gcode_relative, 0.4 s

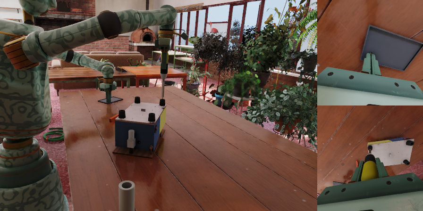R 640 -238 319, 0 0 -100, -49 -87 0, 33. L 502 309 16, 0 -1 -100, 81 59 0, 2. Base. Camera 182 -1217 459, 39 87 -29, 92 -40 4

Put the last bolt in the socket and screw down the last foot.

T1 G91 G1 X-0.1 Y0.8 Z-9.1 A0.0 B0.0 C0.0 S22.3
T2 G91 G1 X0.0 Y0.0 Z0.0 A0.0 B0.0 C0.0 S0.0
